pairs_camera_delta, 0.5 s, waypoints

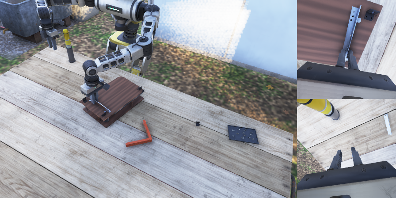R -581 -318 1336, -6 72 69, 79 46 -41, 30. L -285 7 1162, -7 72 69, -64 50 -58, 10. Base. Camera 921, 6 -71 -70

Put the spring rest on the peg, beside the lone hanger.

R: position x=+0 y=+0 z=+0 | L: position x=+2 y=-19 z=-21
